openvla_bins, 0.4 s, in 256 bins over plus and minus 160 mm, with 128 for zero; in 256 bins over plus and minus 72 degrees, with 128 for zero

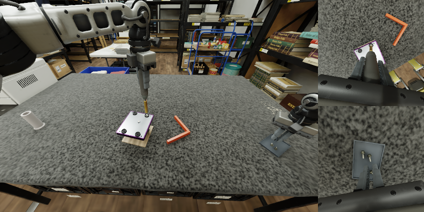R 542 148 497, 0 77 63, -74 -43 52, 9. L -61 -90 430, 0 77 64, 61 51 -61, 32. Base. Camera 468, 0 -77 -64

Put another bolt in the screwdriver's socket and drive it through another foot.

121 140 132 128 114 117 22 128 128 128 128 128 128 0 128 128 128
